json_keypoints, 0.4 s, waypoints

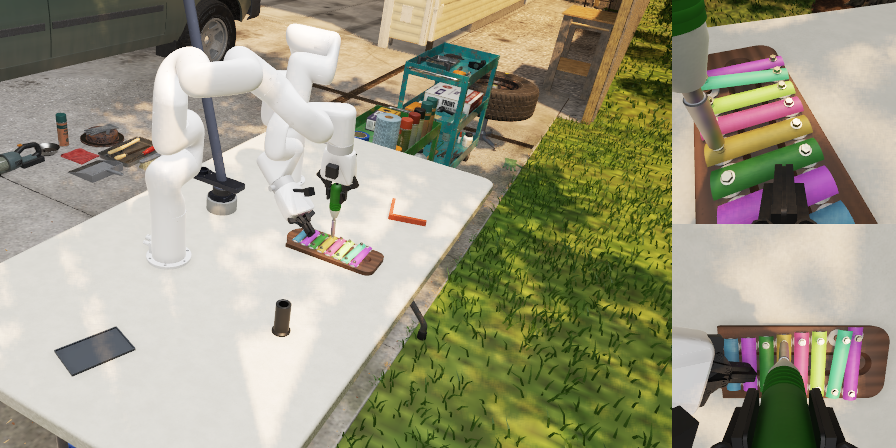R 398 22 187, 0 13 -99, 100 4 0, 36. L 331 -3 49, 78 -26 -56, -31 -95 1, 0. Camera 1058 -1475 1010, -35 80 -49, 88 46 12
{"right": {"points": [398.2, 7.0, 305.9, 370.1, 21.3, 186.8, 426.0, 23.4, 187.0]}, "left": {"points": [237.1, 28.1, 116.5, 328.1, -12.2, 48.8, 334.3, 6.8, 48.7]}}

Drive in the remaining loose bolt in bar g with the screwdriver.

{"right": {"points": [398.1, 12.2, 305.3, 375.1, 25.5, 186.1, 420.7, 27.2, 186.3]}, "left": {"points": [236.8, 30.2, 112.7, 327.1, -9.8, 43.9, 333.5, 9.9, 43.8]}}
